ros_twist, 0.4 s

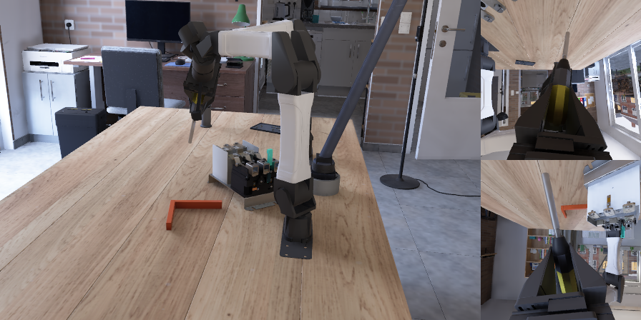R 377 -47 958, 4 85 -53, -97 -9 -21, 30. L 366 -17 994, 20 -80 -57, 97 9 21, 30. Camera 65 1336 1302, 12 -94 -33, -99 -14 3

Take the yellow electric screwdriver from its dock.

right_twist: {linear: {x: 0.000, y: 0.000, z: 0.000}, angular: {x: 0.00, y: 0.00, z: 0.00}}
right_gripper: {position: 0.048}
left_twist: {linear: {x: -0.001, y: 0.002, z: -0.002}, angular: {x: 0.01, y: 0.01, z: 0.00}}
left_gripper: {position: 0.020}
